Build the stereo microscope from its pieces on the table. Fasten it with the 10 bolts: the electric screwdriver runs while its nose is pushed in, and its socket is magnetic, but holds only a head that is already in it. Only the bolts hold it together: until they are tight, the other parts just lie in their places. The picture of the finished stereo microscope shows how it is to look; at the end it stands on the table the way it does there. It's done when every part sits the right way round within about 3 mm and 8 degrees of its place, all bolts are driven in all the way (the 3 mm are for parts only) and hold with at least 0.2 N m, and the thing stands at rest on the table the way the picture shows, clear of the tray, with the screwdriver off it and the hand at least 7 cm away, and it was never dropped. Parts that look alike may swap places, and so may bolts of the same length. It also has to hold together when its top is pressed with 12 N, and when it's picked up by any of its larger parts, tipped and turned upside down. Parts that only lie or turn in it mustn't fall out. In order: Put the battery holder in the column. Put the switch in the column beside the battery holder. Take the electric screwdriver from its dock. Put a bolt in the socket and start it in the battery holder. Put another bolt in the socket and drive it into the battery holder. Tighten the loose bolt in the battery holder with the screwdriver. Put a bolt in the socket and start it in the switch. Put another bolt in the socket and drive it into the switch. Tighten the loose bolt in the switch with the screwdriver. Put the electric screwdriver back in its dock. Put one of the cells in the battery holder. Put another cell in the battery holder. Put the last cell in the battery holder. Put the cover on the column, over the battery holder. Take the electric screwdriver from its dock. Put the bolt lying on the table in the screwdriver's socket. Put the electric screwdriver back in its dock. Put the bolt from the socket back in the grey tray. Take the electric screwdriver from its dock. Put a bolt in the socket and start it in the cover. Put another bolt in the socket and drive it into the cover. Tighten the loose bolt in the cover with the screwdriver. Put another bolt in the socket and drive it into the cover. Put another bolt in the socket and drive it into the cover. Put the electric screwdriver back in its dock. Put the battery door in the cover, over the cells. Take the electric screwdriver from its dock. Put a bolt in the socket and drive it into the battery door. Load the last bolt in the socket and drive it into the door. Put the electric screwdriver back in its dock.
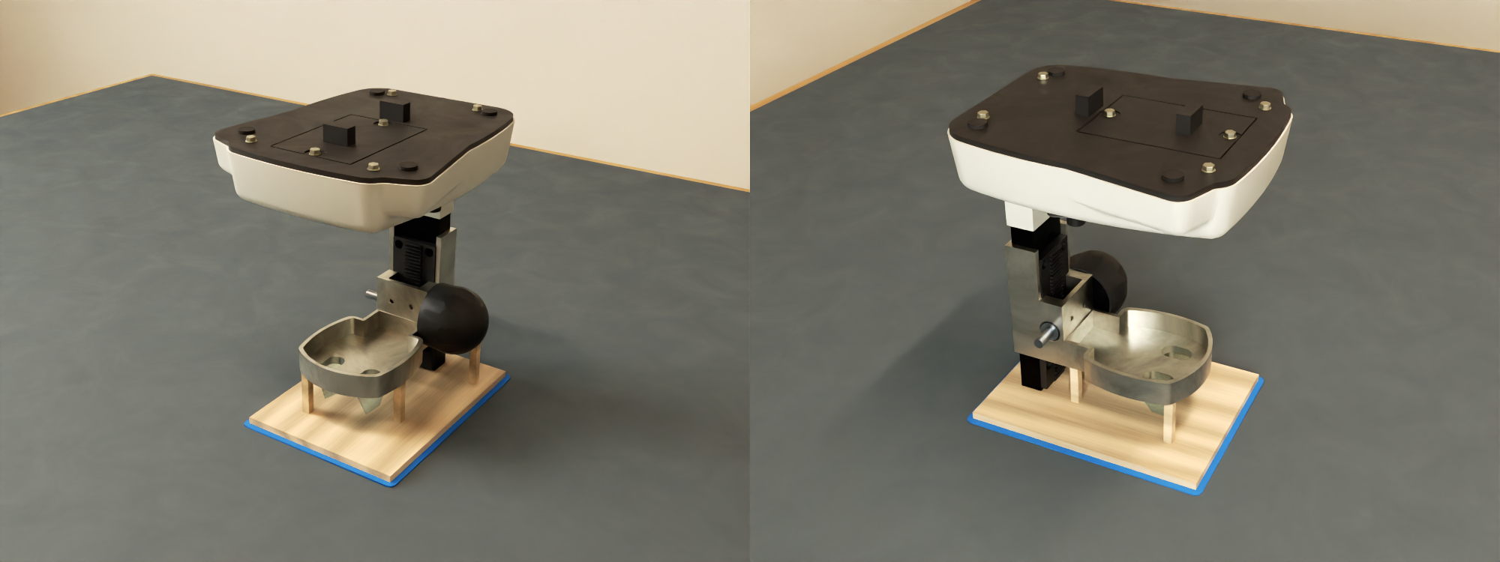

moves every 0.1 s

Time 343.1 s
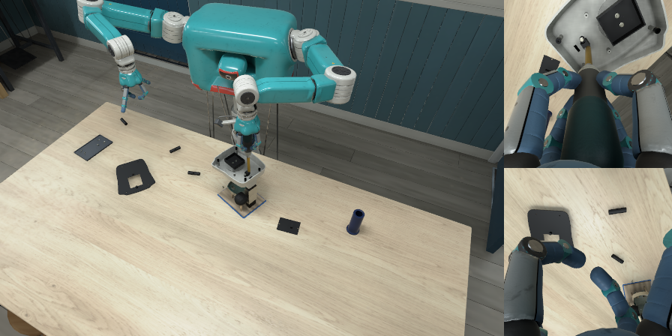C547 R384693525500600500595500470012t500488611i596500609m500513612r405500609e343631584 L493689453501600501421500561022t500520622i517500622m500484623r482500623e563643470

Lt502477486i469501479m508533475r528502482
L500498501t502477486i469502479m508533475r528502482
Lt502477487i469502479m508533475r528502482
Lt502477486i469502479m508533475r528502482
Lt502477486i469502479m508533475r528502482
Lt502477486i469502479m508533475r528502482
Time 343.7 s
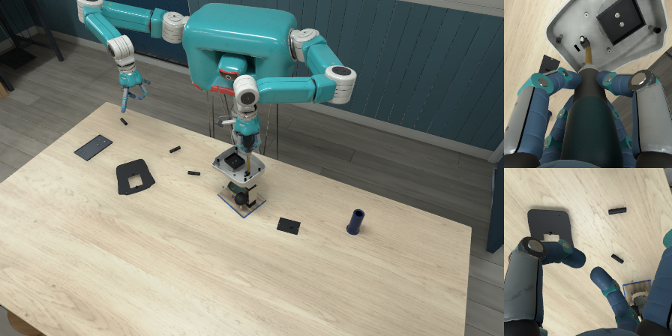C547 R384693525500600500595500470012t500488611i596500609m500513612r405500609e343631584 L493689453501600501421500561022t500520622i517500622m500484623r482500623e563643470

Lt502477486i469502479m508533475r528502482
L500497501t502477486i469502479m508533475r528502482
L500496501t502477486i469502479m508533475r528502482
Lt502477486i469502479m508533475r528502482
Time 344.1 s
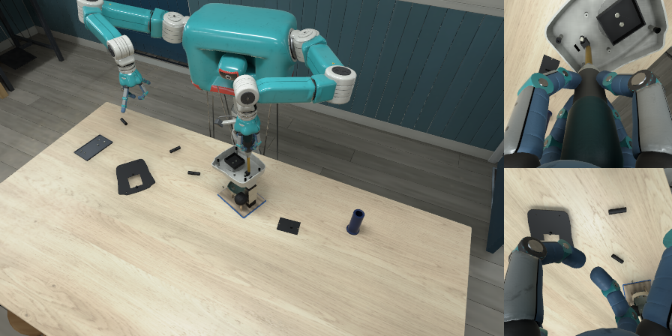C547 R384693525500600500595500470012t500488611i596500609m500513612r405500609e343631584 L493689453501600501421500561022t500520622i517500622m500484623r482500623e563643470

L501496501t502477486i469502479m508533475r528502482
Lt502477486i469502479m508533475r528502482
Lt502477486i469502479m508533475r528502482
Lt502477486i469502479m508533475r528502482
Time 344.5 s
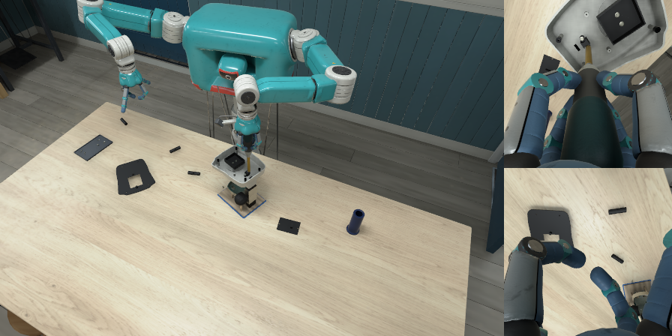C547 R384693525500600500595500470012t500488611i596500609m500513612r405500609e343631584 L494688453501600501421500561022t500520622i517500622m500484623r482500623e563643470

Lt502477486i469502479m508533475r528502482
Lt502477486i469502479m508533475r528502482
Lt502477486i469502479m508533475r528502482
L500498501t502477486i469502479m508533475r528502482
L500499500t502477486i469502479m508533475r528502482
